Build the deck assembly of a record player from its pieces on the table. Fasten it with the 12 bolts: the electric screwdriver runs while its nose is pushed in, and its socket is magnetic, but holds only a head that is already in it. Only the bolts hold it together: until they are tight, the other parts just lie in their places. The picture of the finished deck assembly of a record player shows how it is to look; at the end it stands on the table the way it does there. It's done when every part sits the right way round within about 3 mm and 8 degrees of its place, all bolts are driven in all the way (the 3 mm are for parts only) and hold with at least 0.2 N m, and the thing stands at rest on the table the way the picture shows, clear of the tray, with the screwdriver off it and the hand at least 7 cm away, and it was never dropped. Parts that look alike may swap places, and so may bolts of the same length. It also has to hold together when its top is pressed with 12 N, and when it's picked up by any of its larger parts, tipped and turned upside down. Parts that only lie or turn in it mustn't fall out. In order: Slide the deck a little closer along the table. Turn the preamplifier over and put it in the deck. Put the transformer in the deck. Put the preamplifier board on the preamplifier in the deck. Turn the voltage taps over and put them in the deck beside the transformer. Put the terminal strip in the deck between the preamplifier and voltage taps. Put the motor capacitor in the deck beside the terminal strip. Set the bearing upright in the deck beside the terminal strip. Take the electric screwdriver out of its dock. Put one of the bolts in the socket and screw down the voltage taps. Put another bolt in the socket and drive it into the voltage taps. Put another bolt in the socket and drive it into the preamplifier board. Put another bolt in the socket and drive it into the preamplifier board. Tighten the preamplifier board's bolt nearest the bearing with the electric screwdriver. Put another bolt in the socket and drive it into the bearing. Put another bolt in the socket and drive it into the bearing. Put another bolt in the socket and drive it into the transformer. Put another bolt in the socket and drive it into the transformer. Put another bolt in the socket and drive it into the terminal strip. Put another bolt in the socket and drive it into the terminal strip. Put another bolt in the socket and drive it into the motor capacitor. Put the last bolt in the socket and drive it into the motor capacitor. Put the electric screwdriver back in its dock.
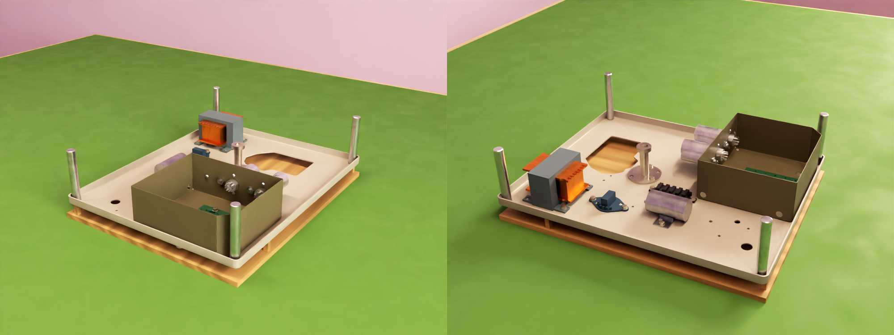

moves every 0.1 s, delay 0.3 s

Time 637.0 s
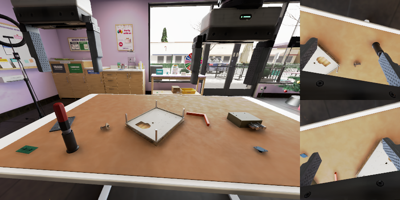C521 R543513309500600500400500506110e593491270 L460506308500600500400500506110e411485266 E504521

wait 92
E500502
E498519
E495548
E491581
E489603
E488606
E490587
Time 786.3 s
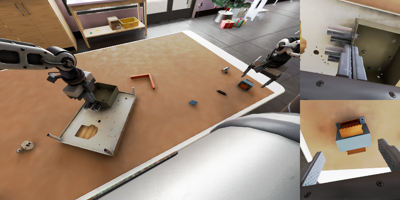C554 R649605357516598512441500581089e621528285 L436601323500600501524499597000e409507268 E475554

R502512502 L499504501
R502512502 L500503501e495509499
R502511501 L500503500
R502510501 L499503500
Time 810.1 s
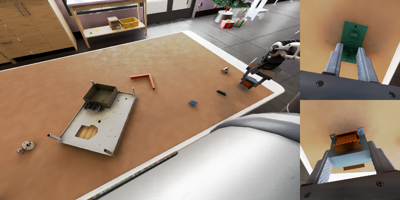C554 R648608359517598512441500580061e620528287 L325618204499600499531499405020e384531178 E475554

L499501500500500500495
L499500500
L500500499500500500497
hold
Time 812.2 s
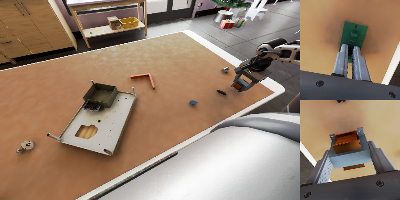C554 R623606347521598506470500595061e623525278 L325617204499600499531499405009e384531177 E475554

R448495478500518500500
R449495478500518500500
R450492478500519500500
R450490478500519500500
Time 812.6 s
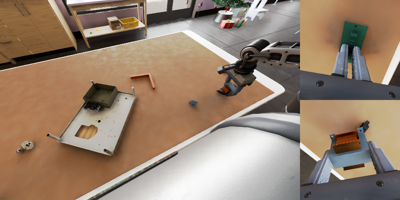C554 R601604338521598501497500600061e623524278 L325617204499600499531499405009e384531177 E475554

R449491478500519501500
R449493478500519501500
R450494478499518500500
R450494478499518500500
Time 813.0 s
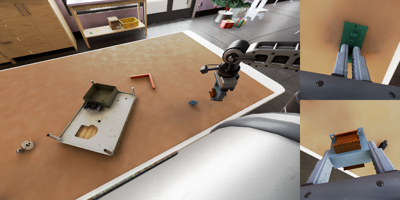C554 R583601330521598496521499598061e621526285 L325617204499600499531499405009e384531177 E475554

R450494479500519500500
R451495479500519500500e478508533
R452495479500519500500
R452494480500519500500
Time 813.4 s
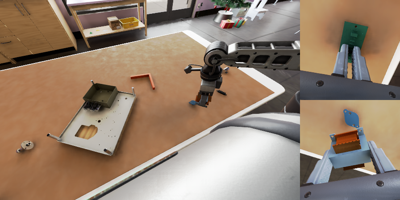C554 R561599321519598490546500589061e615531297 L325617204499600499531499405009e384531177 E475554

R451495480500519500500e467508533
R449495481500519500500
R449495480500519500500
R448495480500518500500e456508528
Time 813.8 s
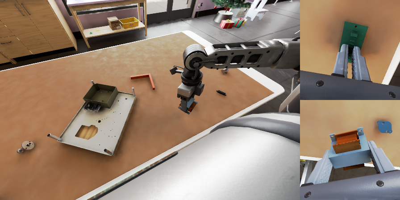C554 R541599312516598486569500573061e603535311 L325618204499600499531499405009e384531178 E475554

R448494482500518501500 Le500501500
R448494483500519501500e452506522
R450494480500519500500 Le501503499
R450492479500519500500
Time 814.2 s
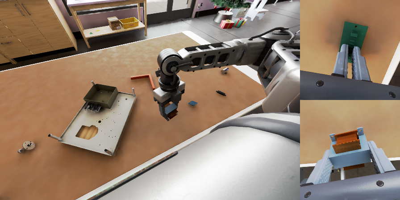C554 R519598304511598482586500552061e584540323 L325619204499600499531499405009e384531178 E475554

R449492479500519500500
R450493479500519500500
R451492478500519501500
R451492478500518501500 L500500500
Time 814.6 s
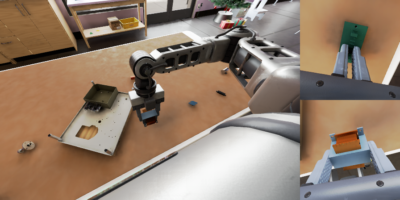C554 R497596296506598480597499526061e562541329 L325618204499600499531499405009e384532178 E475554

R451493480499518501500
R451494481500518500500
R454496481500518500500
R463502484500515501500
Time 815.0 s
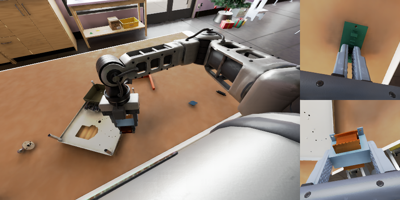C554 R476594287500598479600500499061e541543329 L325618204499600499531499405009e384532178 E475554

R476511489500510501500
R488519495500505501500
R496522499
R499522501
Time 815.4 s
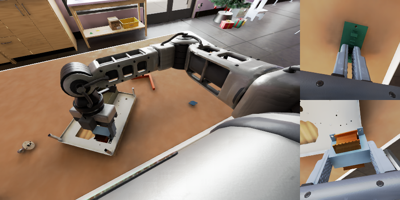C554 R460596280496598480598500478061e527545325 L325618204499600499531499405009e384532178 E475554

R499521501500500500500
R499514500
R500505500
hold
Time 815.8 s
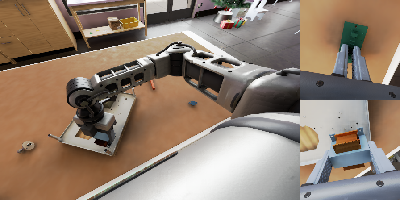C554 R458606280495598480597500476061e526550323 L325618204499600499531499405009e384532178 E475554

hold
hold
hold
hold
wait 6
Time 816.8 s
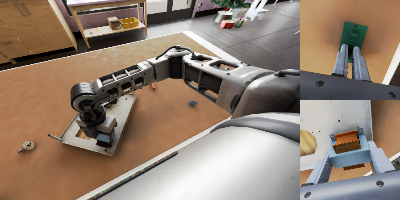C554 R458608280495598480597500477061e526551323 L325618204499600499531499405009e384532178 E475554

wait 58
R500499501
R499502501
R499504501499500501500
R499503500
R500502500
R500501500
R500501500
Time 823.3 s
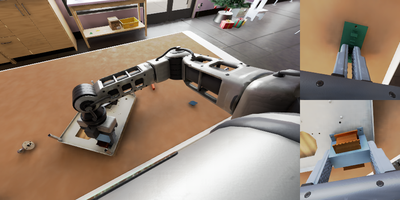C554 R458610280494598479597501477061e527552323 L325618204499600499531499405009e384532178 E475554

R500501500500500500500
hold
hold
hold
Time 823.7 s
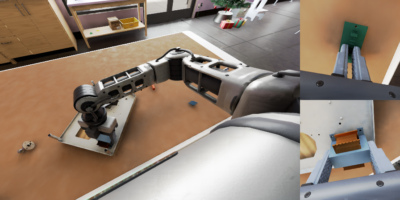C554 R458610280495598479597500477061e526552322 L325618204499600499531499405009e384532178 E475554

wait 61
R500503500500500500514
R500503500500500500509
hold
R500500500500500501500
R500496501 L500497501
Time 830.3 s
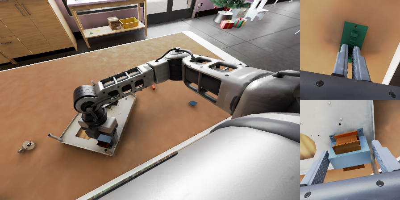C554 R458611280495598479597500477074e526552322 L325618204499600499531499405009e384532178 E475554

R500486504 L500488502
R501477506 L501477503500499500500
R503472505 L503468506500498500500
R509472506500502499500 L505461508500497500500
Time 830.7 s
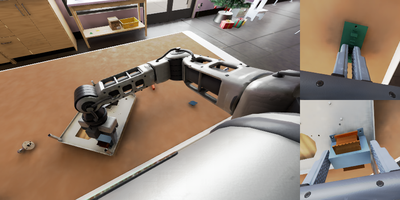C554 R458608281495598479597500477070e527551323 L325616204499600499531499405009e385532177 E475554

R519473510500505499500 L508455511500496500500
R531476514501508499500 L511451513500495500500
R540480518501510498500 L514450514500495499500
R544483520501512498503 L516453516500495499500
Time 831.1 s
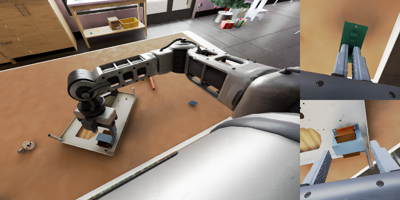C554 R464595284494598480596500472070e531545326 L327597208499600499536500407009e388532171 E475554

R544486520501514498500 L521458522500494499500
R544489520502515497495 L525464528499493500500
R545494522502516497500 L528473533500492500500
R545497524502518497495 L531482535500492499500
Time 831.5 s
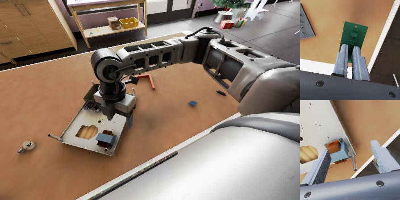C554 R480589292493598482590499457073e550541330 L334580215499600499542500409009e389532169 E475554

R545498523502519497500 L534491537500492499500
R545499521502519496500 L535497538500492499500
R546500522502519496500 L536500539500492499500
R547501522502518497500 L537501540500492500500
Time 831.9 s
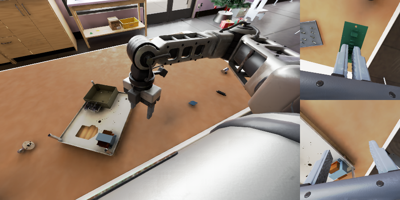C554 R502587302493599488574497432067e573538328 L349571231499600499554499416009e388530171 E475554

R547502521502518497503 L535502540501491500500
R547504520502519497497 L534502540501491499500
R547506521502519497500 L533501541500492499500
R546510521502517497500 L534500541500492500500
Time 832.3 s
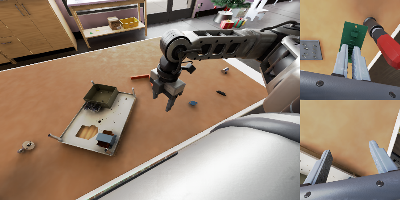C554 R519587310494600492555497417070e595535317 L362572246499600499563499422009e384528178 E475554

R544516520502516497500 L536499541501492500500e490490534
R542523518502516497500 L536498540501492500500
R540529518502515498500 L535497539500492500500e493487539
R538532518502513498500 L535498538500492499500
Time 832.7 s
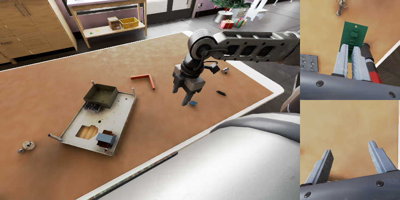C554 R539592319496600496531497405064e611532303 L377572263500600499572499430009e379525192 E475554

R536533516501512498500 L534498538501492500500
R532530513501511498500 L534500538501492500500
R525524510501509498500 L533501539500491500500e504490545
R518516506501506499500 L533501539500491499500
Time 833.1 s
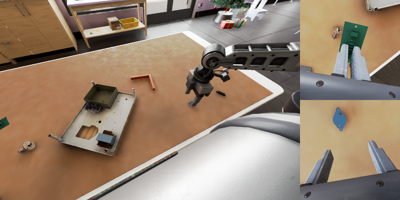C554 R557607326499600498509498400064e617530293 L394572281500600499580500440009e377521210 E475554

R509507503 L532500538500492500500
L532500538501492500500
L533501539501492500500
L535501539501492499500
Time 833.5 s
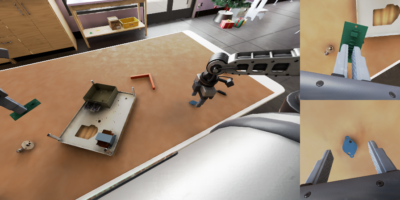C554 R563611329500600500502500400064e619529291 L408570298500600499587499451009e380516230 E475554

L537501539501492500500
L536505539500492500500
L533513538500493500500
L528522536501493500500
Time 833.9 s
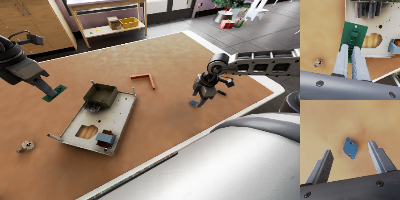C554 R563611329500600500502500400064e619529291 L422571312500600499592499461009e388515249 E475554

L524532531501493500500e525512530
L521539526501494500500
L515543521501496500500
L510542515501497500500
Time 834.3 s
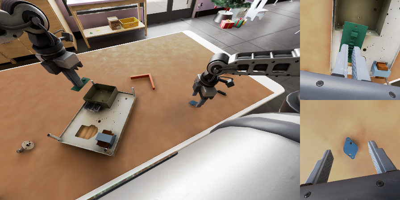C554 R563612329500600500502500400064e618529291 L435580327501600499596499471009e400519265 E475554

L506534509501498500500
L504528505
R500500500 L502525502500499500500
L501524501
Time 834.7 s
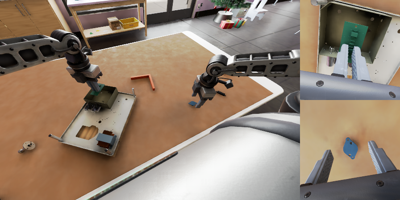C554 R563613329500600500502500400064e618529291 L440598334501600499597499476009e408529271 E475554

L501523500
L501519500
L501510500
hold
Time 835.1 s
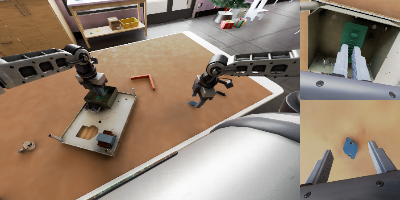C554 R563613329500600500502500400064e618529291 L441608335501600499597499477009e410534273 E475554

hold
hold
hold
hold
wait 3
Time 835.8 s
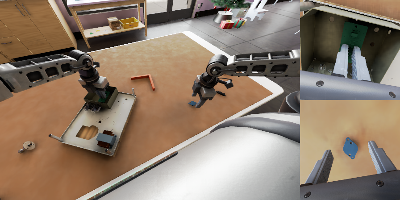C554 R563613329500600500502500400064e618529291 L441611335501600499597499477009e410536273 E475554

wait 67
R498502500500500500494
R494508499
R493513498500500500494
R496514499
R500511500500500500494
R501507501
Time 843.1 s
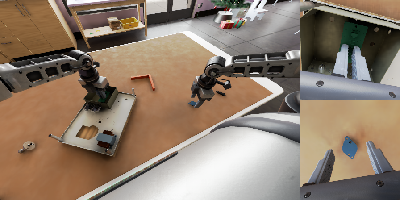C554 R561616328500600500502500400052e617531293 L441611335501600499597499477009e410536273 E475554

R500504500500500500494
R500502500
hold
hold
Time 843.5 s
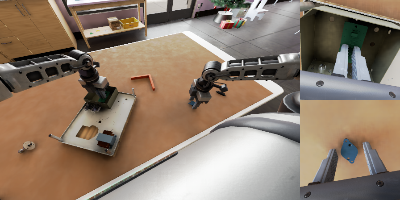C554 R561619328500600500502500400040e616532294 L441611335501600499597499477009e410536273 E475554

R500500500500500500494
hold
R500500500500500500494
hold
